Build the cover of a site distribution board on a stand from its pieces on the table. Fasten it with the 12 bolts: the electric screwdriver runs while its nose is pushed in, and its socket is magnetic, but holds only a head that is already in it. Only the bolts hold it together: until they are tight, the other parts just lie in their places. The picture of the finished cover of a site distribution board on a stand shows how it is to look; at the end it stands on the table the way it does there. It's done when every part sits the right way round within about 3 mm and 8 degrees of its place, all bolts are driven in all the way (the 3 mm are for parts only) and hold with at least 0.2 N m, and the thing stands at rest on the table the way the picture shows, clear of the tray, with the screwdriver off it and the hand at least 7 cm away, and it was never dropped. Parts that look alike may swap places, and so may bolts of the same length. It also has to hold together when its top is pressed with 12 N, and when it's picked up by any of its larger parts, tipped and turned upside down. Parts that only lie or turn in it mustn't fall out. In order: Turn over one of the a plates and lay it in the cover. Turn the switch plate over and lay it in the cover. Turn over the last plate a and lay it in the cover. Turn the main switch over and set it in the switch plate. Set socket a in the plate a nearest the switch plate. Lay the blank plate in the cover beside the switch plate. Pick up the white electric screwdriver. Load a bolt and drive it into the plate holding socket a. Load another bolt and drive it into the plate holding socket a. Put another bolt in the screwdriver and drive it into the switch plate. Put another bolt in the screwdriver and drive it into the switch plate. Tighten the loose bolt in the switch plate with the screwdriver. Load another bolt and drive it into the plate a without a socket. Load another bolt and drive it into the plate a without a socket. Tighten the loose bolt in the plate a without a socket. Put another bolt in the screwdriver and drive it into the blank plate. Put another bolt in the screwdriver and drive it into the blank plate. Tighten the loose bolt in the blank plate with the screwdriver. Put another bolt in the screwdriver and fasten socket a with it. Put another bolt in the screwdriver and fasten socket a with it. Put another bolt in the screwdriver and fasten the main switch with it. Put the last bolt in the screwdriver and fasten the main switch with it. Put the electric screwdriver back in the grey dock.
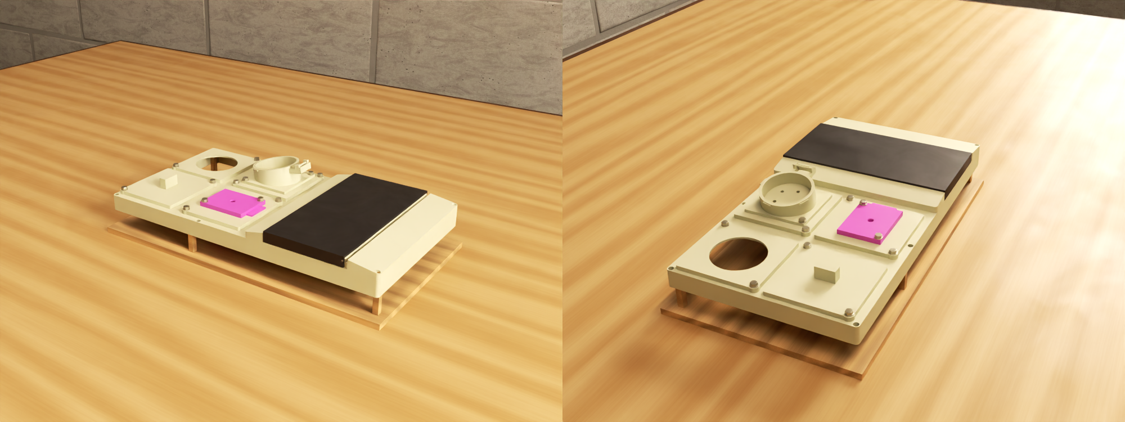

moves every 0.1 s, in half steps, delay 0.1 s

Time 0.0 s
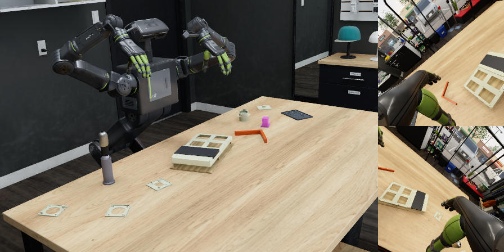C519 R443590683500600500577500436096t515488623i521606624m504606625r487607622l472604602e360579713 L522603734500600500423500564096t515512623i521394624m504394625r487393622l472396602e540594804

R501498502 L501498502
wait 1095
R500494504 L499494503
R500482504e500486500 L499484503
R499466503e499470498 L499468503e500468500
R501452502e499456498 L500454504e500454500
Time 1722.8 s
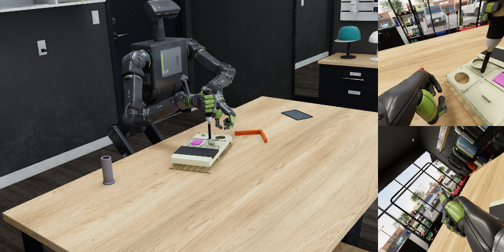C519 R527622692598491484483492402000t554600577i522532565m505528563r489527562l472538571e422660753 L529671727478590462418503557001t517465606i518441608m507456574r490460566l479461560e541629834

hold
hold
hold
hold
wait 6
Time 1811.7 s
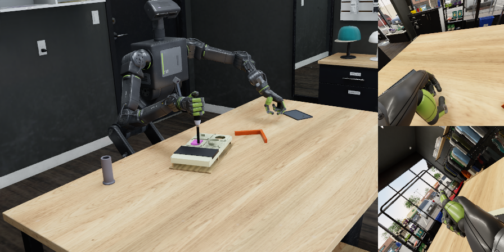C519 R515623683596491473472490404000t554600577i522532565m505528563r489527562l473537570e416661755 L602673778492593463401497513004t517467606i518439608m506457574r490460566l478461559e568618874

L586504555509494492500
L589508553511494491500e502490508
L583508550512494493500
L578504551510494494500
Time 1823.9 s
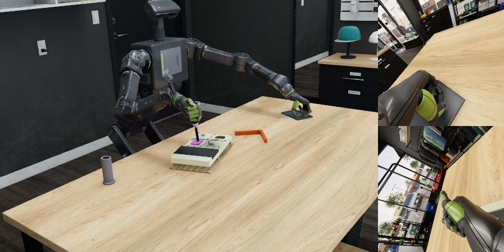C519 R510622663595494470473530409000t554600577i522532565m505528563r489527562l473537570e415647741 L637684795503597477400505507000t518462605i519448608m506457573r490460565l479461559e565621867

R499474503e498486489 Lm500500497r500500497l501500497
R500480504 Lm500500497r500500497l500500498
R499486503 L499502506m500500497l500500498
L499500506r500499498l500499498
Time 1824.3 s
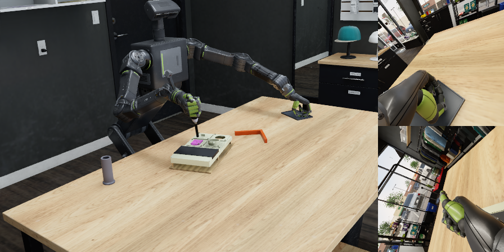C519 R510618663595494470473530409000t554600577i522532565m505528563r489527562l473537570e415645740 L637684795503597477400505507000t518462605i519449608m507457569r490460561l479460556e566621868

L499494506
L499488506m500499499
L500480504t500498499
L499476503
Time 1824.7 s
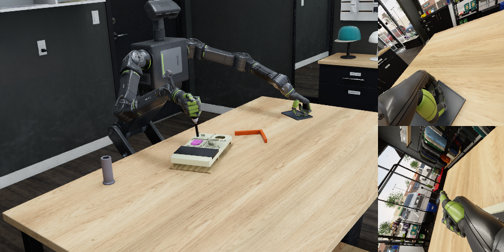C519 R510618663595494470473530409000t554600577i522532565m505528563r489527562l473537570e415645740 L638682795503597477400505507000t518462606i519449608m507456567r490459560l479459554e566620869

L498480501
L498484501
Li500501499
L499494503
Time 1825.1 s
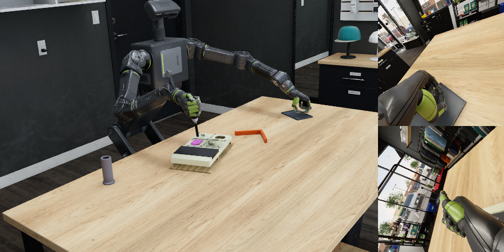C519 R510618663595494470473530409000t554600577i522532565m505528563r489527562l473537570e415645740 L638679795503597477400505507000t518462606i519449608m507456567r490459560l479459554e567618869

hold
Lt500497499i501503499
hold
hold
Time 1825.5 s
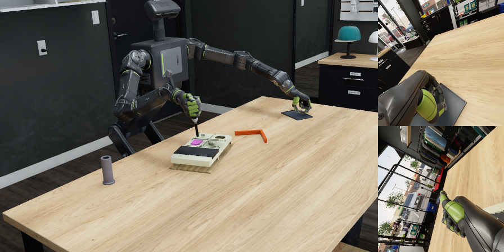C519 R510618663595494470473530409000t554600577i522532565m505528563r489527562l473537570e415645740 L638679795503597477400505507000t518462606i520449608m507456567r490459560l479459554e567618869

hold
hold
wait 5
R500496504 Li500502498
R509494506502500499500 L494496501500504500500
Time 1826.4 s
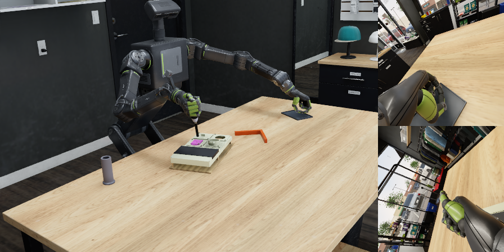C519 R510618663595494470473530409000t554600577i522532565m505528563r489527562l473537570e415645740 L638679795503597477400505507000t518462606i520449608m507456567r490459560l479459554e567618869

R519492512505498497500 L487494501500512500500
R534490521509494495500 L479494504499528498500
R548486529512490493500 L468496505500544496500
R564482536516486488500e544494494 L456496506501560494500e509496553
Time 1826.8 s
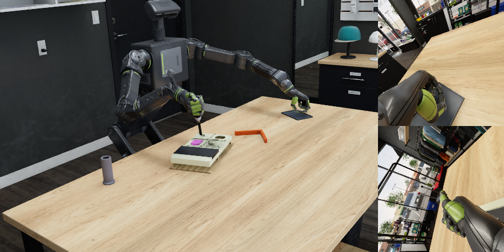C519 R516617666596492473477535409000t554600577i522532565m505528563r489527562l473537570e420645740 L634679795501597477403506522000t517462606i520449608m507456567r490459560l479459554e568619877

R573480539519484486500 L445498503501570494500
R575482541519484486500 L443498500501574494500t501497498
R575482541518486487500e558494502 L442500498501576494500
R573482535518486487500 L442498498501574494500
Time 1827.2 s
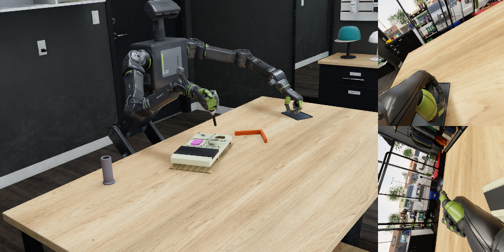C519 R532613675597484482492549413000t554600577i522532565m505528563r489527562l473537570e432644740 L623679795494598481427509568000t518462606i520449608m507456567r490459560l479459554e569619886

R574480532519484486500 L442500501501574494500
R565482530519486488500 L441502499501578494500
R554484528515488491500 L438504498501580494500
R539488521510492494500 L439504496501578494500
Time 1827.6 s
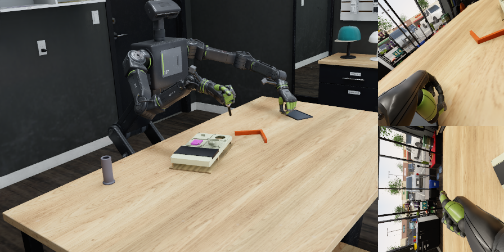C519 R548610682597476490506560421000t554600577i522532565m505528563r489527562l473537570e444642742 L610679795489599487476510597000t518462606i520449608m507456567r490459560l479459554e568624884

R523492514507496496500 L440504494501574494500
R510494508503498498500 L438502494501576494500
L437500497503578493500e489490432
L439500500503576493500i500502499
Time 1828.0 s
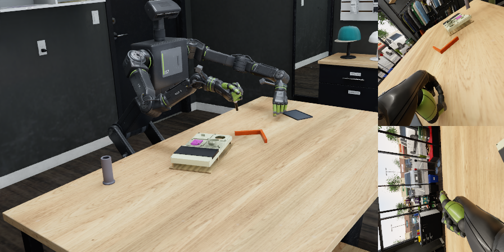C519 R553609684596473492511563423000t554600577i522532565m505528563r489527562l473537570e447642742 L597681794488599495533509594000t518462606i520449608m507456567r490459560l479459554e566624873

L443504502501568494500
L453508503501554494500
L467508504502540496500
L480510503502524499500
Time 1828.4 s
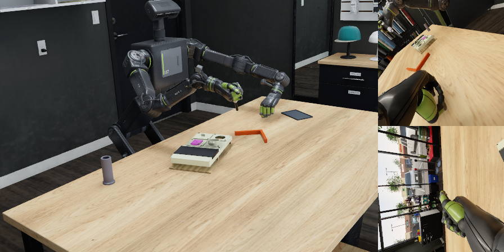C519 R552609684596473492511563423000t554600577i522532565m505528563r489527562l473537570e447642742 L587682794492600500572506569000t518462606i519449608m507456567r490459560l479459554e563624863

L489512502502510499500
L495508503
L498502504
L499500503
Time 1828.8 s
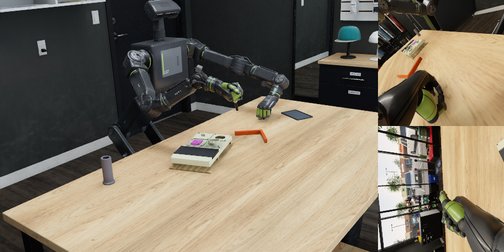C519 R552609684596473492511563423000t554600577i522532565m505528563r489527562l473537570e447642742 L585685794492600502577505563000t518462606i519449608m507456567r490459560l479459554e562624861

hold
hold
hold
hold
hold
